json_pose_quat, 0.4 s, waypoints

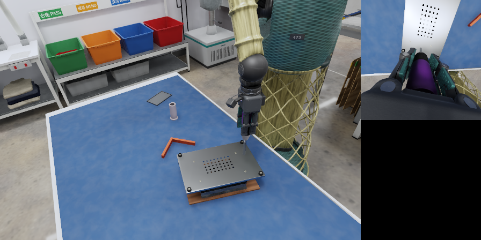R 687 -129 272, 2 0 -100, -88 -48 -2, 35. Base. Camera 1362 -61 831, -71 -35 -61, -37 92 -9
{"arm": {"position": [0.687, -0.129, 0.272], "rotation": [0.004, -0.859, 0.512, -0.008], "gripper": 0.035}, "base": [0.000, 0.000, 0.000]}

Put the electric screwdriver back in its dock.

{"arm": {"position": [0.647, -0.187, 0.276], "rotation": [0.004, -0.621, 0.784, -0.009], "gripper": 0.025}}
